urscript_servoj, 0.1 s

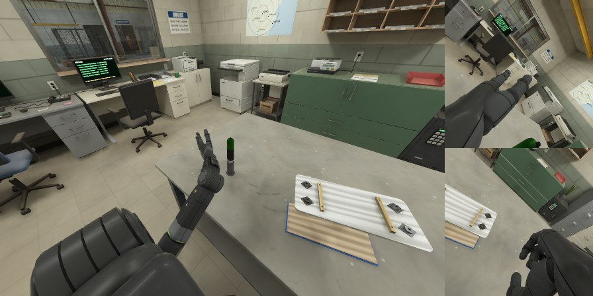R joints 87 71 -41 122 87 -100 38, 386 -309 1153, 1 0 -100, 99 14 1, 13, tips 17 27 107, 17 67 108, 7 44 74, -10 40 66, -21 39 59. L joints 1 14 11 123 -43 -52 137, 477 453 1002, 99 14 0, 14 -99 0, 49, tips 69 -88 87, 34 -146 94, 6 -157 98, -23 -148 93, -49 -123 82. Torso joints 277. Base. Head 42 35. Camera 83 58 1381, 58 55 -61, 67 -75 -4
servoj([1.5266, 1.2442, -0.7184, 2.1232, 1.5167, -1.7415, 0.6672]) # right
rq_move(220) # right
set_thumb([0.017, 0.027, 0.107]) # right
set_index([0.017, 0.067, 0.108]) # right
set_middle([0.007, 0.044, 0.074]) # right
set_ring([-0.010, 0.040, 0.066]) # right
set_little([-0.021, 0.039, 0.059]) # right
servoj([0.0220, 0.2511, 0.2006, 2.1460, -0.7456, -0.9132, 2.3880]) # left
rq_move(125) # left
set_thumb([0.069, -0.088, 0.087]) # left
set_index([0.034, -0.146, 0.094]) # left
set_middle([0.006, -0.157, 0.098]) # left
set_ring([-0.023, -0.148, 0.093]) # left
set_little([-0.049, -0.123, 0.082]) # left
set_torso([0.277])
set_base([0.000, 0.000, 0.0000])
set_head([0.7289, 0.6112])

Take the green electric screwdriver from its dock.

servoj([0.0379, 0.2401, 0.1915, 2.1187, -0.7657, -0.9008, 2.3973]) # left
rq_move(127) # left
set_thumb([0.068, -0.087, 0.087]) # left
set_ring([-0.023, -0.148, 0.094]) # left
set_base([0.000, 0.000, -0.0002])
